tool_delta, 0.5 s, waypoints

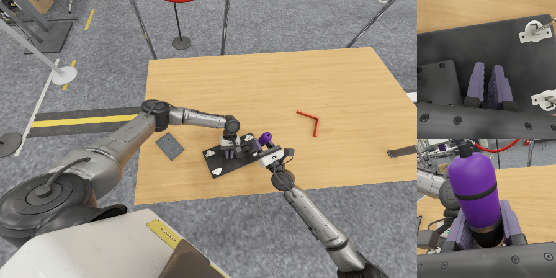R 218 547 211, -38 0 93, 93 0 38, 36. L 108 710 192, 3 77 -64, -100 1 -4, 11. Base. Head 34 68. Camera 1505, 0 93 37, 100 0 0

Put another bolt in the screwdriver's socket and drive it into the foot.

R500500500500500500464 L498501504500500500499 B500500500
